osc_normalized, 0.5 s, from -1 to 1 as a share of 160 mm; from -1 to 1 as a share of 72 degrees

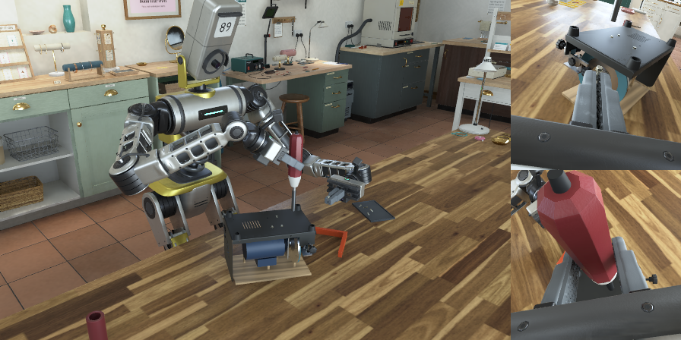R 510 -27 1090, 30 76 -57, 93 -37 0, 33. L 504 142 923, 16 -98 -9, -99 -16 0, 2. Base. Camera 1279 -859 1531, -69 62 -38, 67 75 0

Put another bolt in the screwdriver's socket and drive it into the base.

[0.032, 0.645, 0.093, 0.000, 0.000, 0.000, 0.57, 0.000, 0.000, 0.000, 0.000, 0.000, 0.000, 0.92, 0.000, 0.000, 0.000]
